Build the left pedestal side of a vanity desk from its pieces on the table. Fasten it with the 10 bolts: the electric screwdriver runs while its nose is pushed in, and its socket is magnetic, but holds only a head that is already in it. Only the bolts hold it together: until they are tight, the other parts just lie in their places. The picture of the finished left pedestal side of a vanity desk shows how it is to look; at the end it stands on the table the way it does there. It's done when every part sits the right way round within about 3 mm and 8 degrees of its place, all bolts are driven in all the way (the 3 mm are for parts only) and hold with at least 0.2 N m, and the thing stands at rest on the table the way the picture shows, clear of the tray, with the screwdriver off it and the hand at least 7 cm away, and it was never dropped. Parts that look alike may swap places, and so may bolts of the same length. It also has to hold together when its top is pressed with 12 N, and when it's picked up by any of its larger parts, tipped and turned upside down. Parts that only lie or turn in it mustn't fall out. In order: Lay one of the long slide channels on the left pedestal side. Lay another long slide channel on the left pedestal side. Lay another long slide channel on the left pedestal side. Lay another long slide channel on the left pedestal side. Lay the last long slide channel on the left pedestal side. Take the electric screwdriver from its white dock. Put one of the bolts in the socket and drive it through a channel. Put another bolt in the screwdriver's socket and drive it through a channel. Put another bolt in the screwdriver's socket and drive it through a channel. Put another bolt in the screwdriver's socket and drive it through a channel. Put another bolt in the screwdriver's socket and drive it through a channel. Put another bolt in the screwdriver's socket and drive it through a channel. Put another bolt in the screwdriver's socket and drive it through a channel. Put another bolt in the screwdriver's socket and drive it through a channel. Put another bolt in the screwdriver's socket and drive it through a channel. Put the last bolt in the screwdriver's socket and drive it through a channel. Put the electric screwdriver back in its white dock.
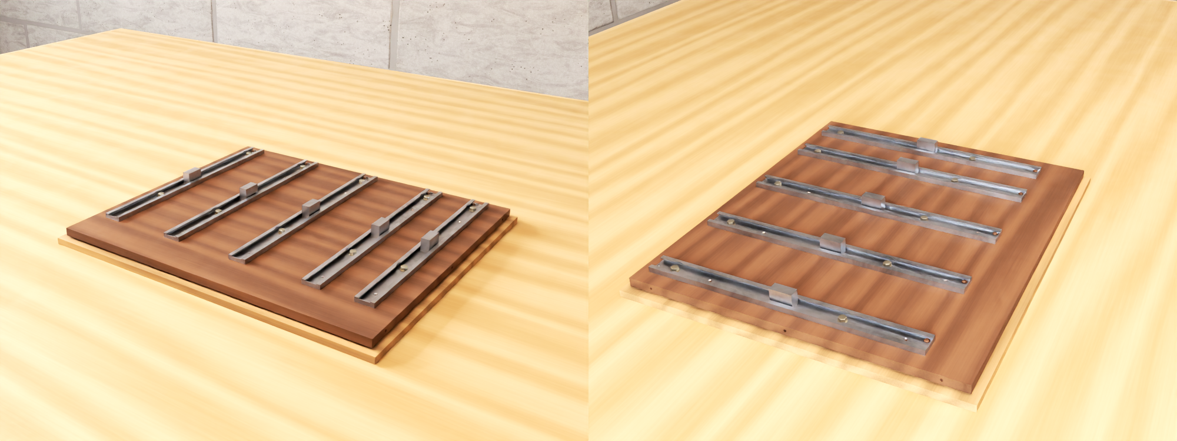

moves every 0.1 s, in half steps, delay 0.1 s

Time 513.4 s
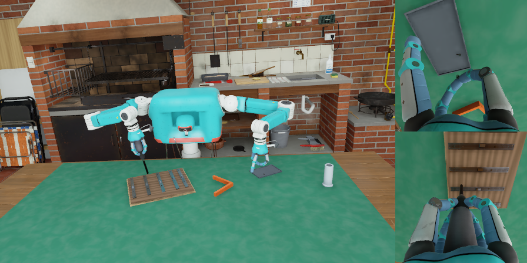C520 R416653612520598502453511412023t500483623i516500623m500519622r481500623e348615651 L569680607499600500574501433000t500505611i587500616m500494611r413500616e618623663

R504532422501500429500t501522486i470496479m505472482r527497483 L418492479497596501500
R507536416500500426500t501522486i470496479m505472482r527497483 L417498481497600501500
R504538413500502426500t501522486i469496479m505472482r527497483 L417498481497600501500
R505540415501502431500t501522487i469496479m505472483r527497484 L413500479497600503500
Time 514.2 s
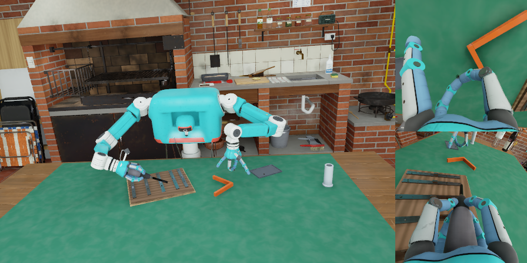C520 R422670580591541503482547413023t500483623i516500623m500519622r482500623e361647650 L532679596496600500440497420000t500505611i586500616m500494611r413500616e597636635

R550538495t501522487i469496479m505472483r527497484 L415496480493600501500
R540530497t501522487i469496479m505472483r527497484e523510492 L413498479493602501500
R529516499t501522487i469496479m505472483r527497484 L414498477493602501500
R513504501t501522487i470496479m505472482r527497483 L416498478493600501500
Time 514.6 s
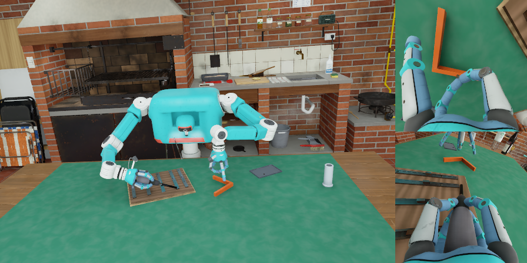C520 R432678578592538503483547413023t500483623i516500623m500519622r481500623e369652648 L513679591494600499401494484000t500505611i586500616m500494611r413500616e583636624

R506498502t501522486i470496479m505472482r527497483 L418498479491600501500
Rt501522487i470496479m505472482r527497483 L420498478491600501500
Rt501522487i470496479m505472482r527497483 L420498478491600501500
Rt501522487i470496479m505472482r527497483 L419498477491598501500
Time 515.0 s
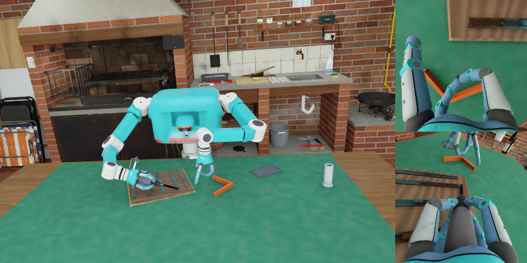C520 R433678578592538503483547413023t500483623i516500623m500519622r482500623e370652647 L497679587493600499412495548000t500505611i586500616m500494611r413500616e567634616

Rt501522487i469496479m505472482r527497483 L420500478491592501500
Rt501522487i469496479m505472482r527497483 L424508479493576501500
Rt501522487i470496479m505472482r527497483 L436520482495554502500
Rt501522486i470496479m505472482r527497483 L452530486496530500500
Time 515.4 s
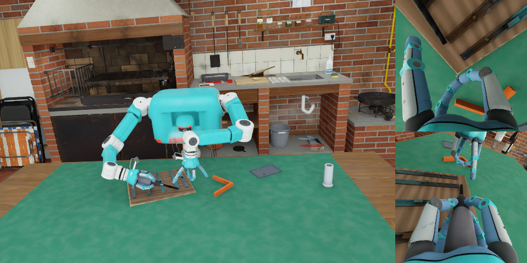C520 R433678578592538503483547413023t500483623i516500623m500519622r481500623e370652647 L478681581492600498465499594000t500505611i586500616m500494611r413500616e551631611

Rt501522487i470496479m505472482r527497483 L461538490
Rt501522487i470496479m505472482r527497483 L470532494
Rt501522487i469496479m505472482r527497483 L481520499
Rt501522487i469496479m505472482r527497483 L489514500
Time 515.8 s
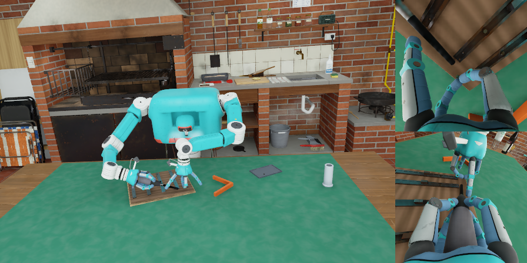C520 R433678578592538503483547413023t500483623i516500623m500519622r482500623e370652647 L470689579491600498473500596000t500505611i586500616m500494611r413500616e541633612

Rt501522487i470496479m505472482r527497483 L497514501
Rt501522487i470496479m505472482r527497483 L501512503
Rt501522487i470496479m505472482r527497483 L501508503
Rt501522487i469496479m505472482r527497483
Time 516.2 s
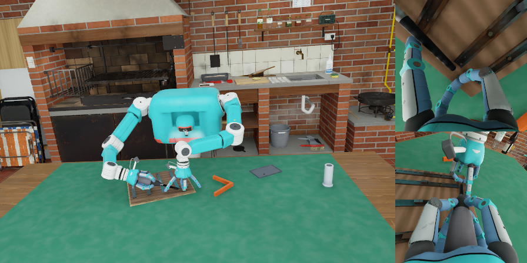C520 R433678578592538503483547413023t500483623i516500623m500519622r482500623e370652647 L469692579491600498473500596000t500505611i586500616m500494611r413500616e539635612

Rt501522487i469496479m505472482r527497483
Rt501522487i470496479m505472482r527497483
Rt501522487i470496479m505472482r527497483
Rt501522487i470496479m505472482r528497483
Rt501522487i470496479m505472483r528497483
Rt501522487i470496479m505472482r528497483
Rt501522487i470496479m505472482r528497483
Rt501522487i470496479m505472482r528497483
Rt501522487i470496479m505472482r528497483
Rt501522487i470496479m505472482r528497483
Rt501522487i470496479m505472482r528497483
Rt501522487i470496479m505472482r528497483
Rt501522487i470496479m505472482r528497483
Rt501522487i470496479m505472482r528497483
Rt501522487i470496479m505472482r528497483
Rt501522487i470496479m505472482r528497483
Rt501522487i470496479m505472482r528497483
Rt501522487i470496479m505472482r528497483
Rt501522487i470496479m505472482r528497483
Rt501522487i470496479m505472483r528497483
Rt501522487i470496479m505472483r528497483
Rt501522487i470496479m505472482r528497483
Rt501522487i470496479m505472482r528497483
Rt501522487i470496479m505472482r528497482
Rt501522487i470496479m505472482r528497482
Rt501522487i470496479m505472482r528497482
Rt501522487i470496479m505472482r528497482
Rt501522487i470496479m505472482r528497482
Rt501522487i470496479m505472482r528497482
Rt501522487i470496479m505472482r528497482
Rt501522487i470496479m505472482r528497482
Rt501522487i470496479m505472482r528497482
Rt501522487i470496479m505472482r528497482
Rt501522487i470496479m505472482r528497482
Rt501522487i470496479m505472482r528497482
Rt501522487i470496479m505472482r528497482
Rt501522487i470496479m505472482r528497482
Rt501522487i470496479m505472482r528497482
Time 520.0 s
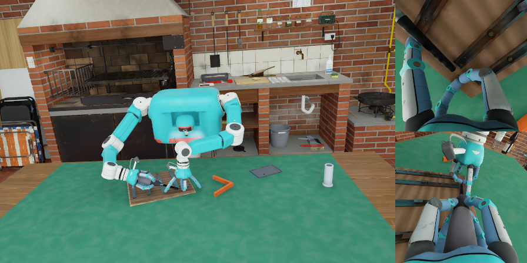C520 R433678578592538503483547413023t500483623i516500623m500519622r482500623e370652647 L469692579491600498473500596000t500505611i586500616m500494611r413500616e539635612

Rt501522487i470496479m505472482r528497482
Rt501522487i470496479m505472482r528497482
Rt501522487i470496479m505472482r528497482
Rt501522487i470496479m505472482r528497482
Rt501522487i470496479m505472482r528497482
Rt501522487i470496479m505472482r528497482
Rt501522487i470496479m505472482r528497482
Rt501522487i470496479m505472482r528497482
Rt501522487i470496479m505472482r528497482
Rt501522487i470496479m505472482r528497482
Rt501522487i470496479m505472482r528497482
Rt501522487i470496479m505472482r528497482
Rt501522487i470496479m505472482r528497482
Rt501522487i470496479m505472482r528497482
Rt501522487i470496479m505472482r528497482
Rt501522487i470496479m505472482r528497482
Rt501522487i470496479m505472482r528497482
Rt501522487i470496479m505472482r528497482
Rt501522487i470496479m505472482r528497482
Rt501522487i470496479m505472482r528497482
Rt501522487i470496479m505472482r528497482
Rt501522487i470496479m505472482r528497482
Rt501522487i470496479m505472482r528497482
Rt501522487i470496479m505472482r528497482
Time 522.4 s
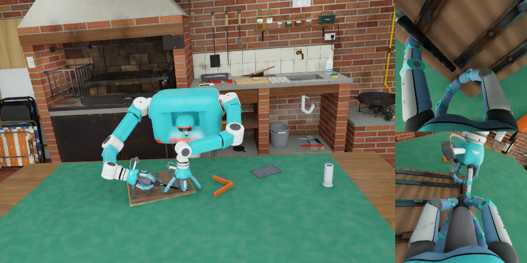C520 R433678578592538503483547413023t500483623i516500623m500519622r482500623e370652647 L469692579491600498473500596000t500505611i586500616m500494611r413500616e539635612

Rt501522487i470496479m505472482r528497482
Rt501522487i470496479m505472482r528497482
Rt501522487i470496479m505472482r528497482
Rt501522487i470496479m505472482r528497482
Rt501522487i470496479m505472482r528497482
Rt501522487i470496479m505472482r528497482
Rt501522487i470496479m505472482r528497482
Rt501522487i470496479m505472482r528497482
Rt501522487i470496479m505472482r528497482
Rt501522487i470496479m505472482r528497482
Rt501522487i470496479m505472482r528497482
Rt501522487i470496479m505472482r528497482
Rt501522487i470496479m505472482r528497482
Rt501522487i470496479m505472482r528497482
Rt501522487i470496479m505472482r528497482
Rt501522487i470496479m505472482r528497482
Rt501522487i470496479m505472482r528497482
Rt501522488i470496480m505472483r528497482
Rt501522488i470496480m505472483r528497482
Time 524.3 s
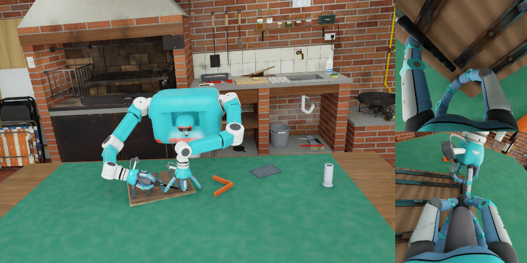C520 R433678578592538503483547413023t500483623i516500623m500519622r482500623e370652647 L469692579491600497473500596000t500505611i586500616m500494611r413500616e539635612

Rt501522487i470496480m505472483r528497482 L500500500
Rt501522486i470496479m505472482r528497482 L500502500
Rt501522486i469496479m505472483r528497482 L500504500
Rt501522486i470496479m505472482r528497481 L499496502
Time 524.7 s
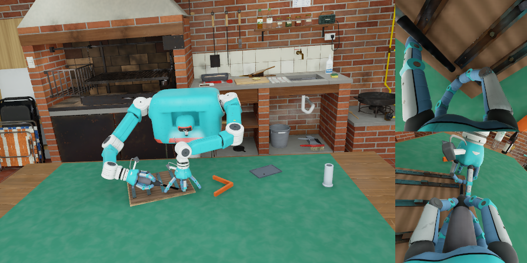C520 R433678578592538503483547413023t500483623i516500623m500519622r482500623e370652647 L469692578491600497473500596000t500505611i586500616m500494611r413500616e539635612

Rt501521487i470496480m505472483r528497482 L501496503
Rt501521487i470496480m505472483r528497482
Rt501521487i470496480m505472483r528497482
Rt501521487i470496479m505472482r528497482
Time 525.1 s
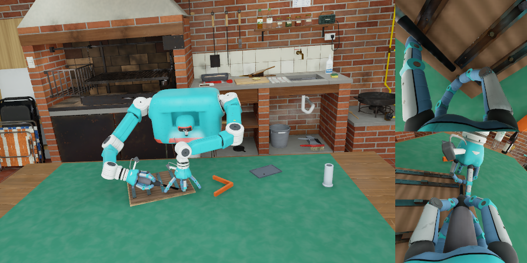C520 R433678578592538503483547413023t500483623i516500623m500519622r482500623e370652647 L469692579491600497473500596000t500505611i586500616m500494611r413500616e539635612

Rt501521487i470496479m505472482r528497482
Rt501521487i470496480m505472483r528497482
Rt501521487i470496480m505472483r528497482
Rt501521487i470496480m505472483r528497482
Rt501521487i470496480m505472483r528497482
Rt501521487i470496480m505472483r528497482
Rt501521487i470496480m505472483r528497482
Rt501521487i470496480m505472483r528497482
Rt501521487i470496480m505472483r528497482
Rt501521487i470496480m505472483r528497482
Rt501521487i470496480m505472483r528497482
Rt501521487i470496480m505472483r528497482
Rt501521487i470496480m505472483r528497482
Rt501521487i470496480m505472483r528497482
Rt501521487i470496480m505472483r528497482
Rt501521487i470496480m505472483r528497482
Rt501521487i470496480m505472483r528497482
Rt501521487i470496480m505472483r528497482 Lt500497498
Rt501521487i470496480m505472483r528497482
Rt501521487i470496480m505472483r528497482
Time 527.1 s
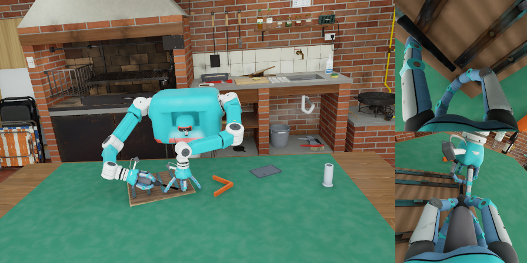C520 R433678578592538503483547413023t500483623i516500623m500519622r482500623e370652647 L469692579491600497473500596000t500505611i586500616m500494611r413500616e539635612

Rt501521487i470496480m505472483r528497482
Rt501522487i470496480m505472483r528497482
Rt501522487i470496480m505472483r528497482
Rt501522487i470496480m505472483r528497482
Rt501521487i470496480m505472483r528497482
Rt501522487i470496480m505472483r528497482
Rt501522487i470496480m505472483r528497482
Rt501522487i470496480m505472483r528497482
Rt501522487i470496480m505472483r528497482
Rt501522487i470496480m505472483r528497482 Lm500503498
Rt501522487i470496480m505472483r528497482
Rt501522487i470496480m505472483r528497482
Rt501522487i470496480m505472483r528497482
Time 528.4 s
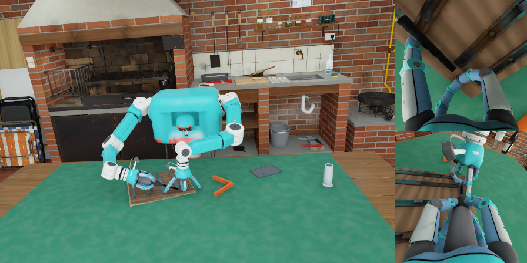C520 R433678578592538503483547413023t500483623i516500623m500519622r482500623e370652647 L469692579491600497473500596000t500505611i586500616m500494611r413500616e539635612

Rt501522487i470496480m505472483r528497482
Rt501522487i470496480m505472483r528497482
Rt501522487i470496480m505472483r528497482
Rt501522487i470496480m505472483r528497482
Rt501522487i470496480m505472483r528497482
Rt501522487i470496480m505472483r528497482
Rt501522487i470496480m505472483r528497482
Rt501522487i470496480m505472483r528497482
Rt501522487i470496480m505472483r528497482
Rt501522487i470496480m505472483r528497482
Rt501522486i470496479m505472482r528497482
Rt501522486i470496479m505472482r528497482
Rt501522487i470496480m505472483r528497482
Rt501522487i470496480m505472483r528497482
Rt501522487i470496480m505472483r528497482
Rt501522486i470496479m505472482r528497482
R506496500t501522486i470496479m505472482r528497482
R513498501t501522486i470496480m505472482r528497482
R514500502t501522486i470496480m505472482r528497482
R513500501t501522487i470496480m505472483r528497482
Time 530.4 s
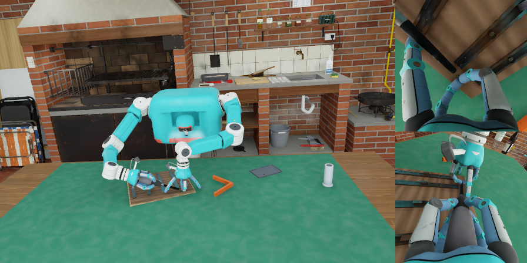C520 R434679578592538503483547413023t500483623i516500623m500519622r482500623e370652647 L469692579491600497473500596000t500505611i586500616m500494611r413500616e539635612

R508500501t501522487i470496480m505472483r528497482 L502496501
R505500504t501522486i470496480m505472482r528497482
R505500504t501522486i470496480m505472482r528497482
Rt501522486i470496480m505472482r528497482
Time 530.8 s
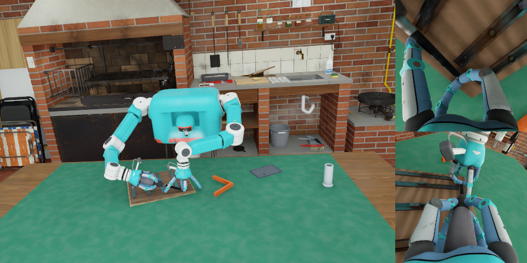C520 R436679578592538503483547413023t500483623i516500623m500519622r482500623e371653647 L470692578491600497473500596000t500505611i586500616m500494611r413500616e539635612

R504498500t501522487i471496481m505472483r528497482 L499496502
R503498499502500501500t501522487i471496481m505472483r528497482
R503498499513504501500t501522487i471496481m505472483r528497482
R504496500526510500500t501522486i470496480m505472482r528497482
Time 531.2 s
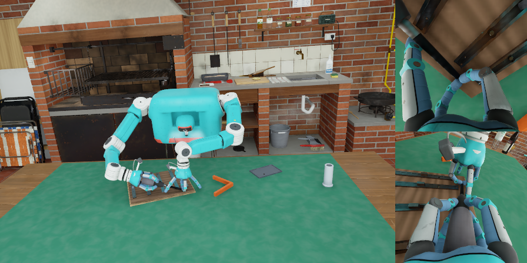C520 R437680577592538503483547413023t500483623i516500623m500519622r482500623e372653647 L470692578491600497473500596000t500505611i586500616m500494611r413500616e539635612

R504496502539516501500t501522486i470496480m505472482r528497482 L499498502
R504498502547520502500t501522486i471496480m505472482r528497482
R504498502550520504500t501522486i471496481m505472482r528497482
R502496501551520502500t501522486i471496481m505472482r528497482 Lm500504498
